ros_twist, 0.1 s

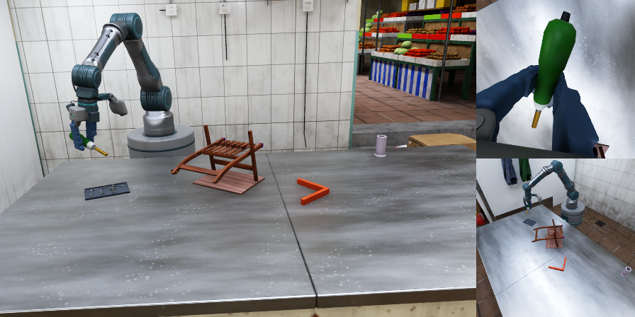R 584 -163 151, -4 -14 -99, -79 61 -6, 25. Base. Camera 1924 324 534, -95 3 -32, 5 100 -3

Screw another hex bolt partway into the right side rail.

twist: {linear: {x: 0.103, y: -0.147, z: -0.098}, angular: {x: -0.33, y: 0.27, z: 1.08}}
gripper: {position: 0.000}
cmd_vel: {linear: {x: 0.000, y: 0.000}, angular: {z: 0.00}}
